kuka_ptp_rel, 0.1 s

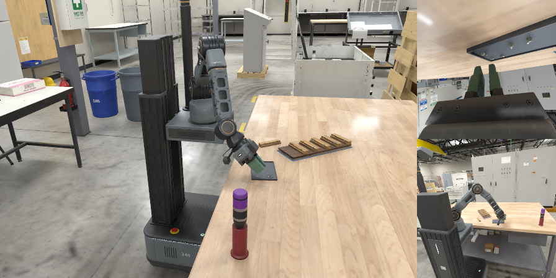R joints 65 41 107 87 36 -132, 380 -418 48, 70 -11 -71, 16 99 0, 13. Torso joints 432. Base. Camera 471 -1516 616, -23 89 -38, 97 24 -3

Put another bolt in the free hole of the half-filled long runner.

PTP_REL {A1 0.09, A2 0.66, A3 -0.07, A4 0.75, A5 0.03, A6 -1.02}
